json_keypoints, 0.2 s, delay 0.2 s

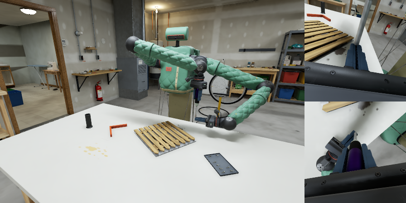R 528 337 246, 0 0 -100, -56 -83 0, 30. L 527 347 92, -2 -100 -6, -100 2 0, 2. Base. Camera 1536 539 539, -83 -46 -31, -48 88 0
{"right": {"points": [527.6, 336.9, 366.4, 541.7, 357.8, 246.4, 514.1, 316.5, 246.3]}, "left": {"points": [529.3, 467.2, 99.2, 516.0, 347.7, 91.6, 538.1, 347.2, 91.6]}, "base": [0.0, 0.0, 0.000]}

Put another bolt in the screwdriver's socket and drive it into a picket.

{"right": {"points": [527.6, 336.6, 364.2, 538.7, 353.5, 244.3, 516.8, 320.7, 244.2]}, "left": {"points": [529.0, 467.7, 98.9, 510.1, 348.2, 92.4, 543.2, 347.6, 92.3]}}
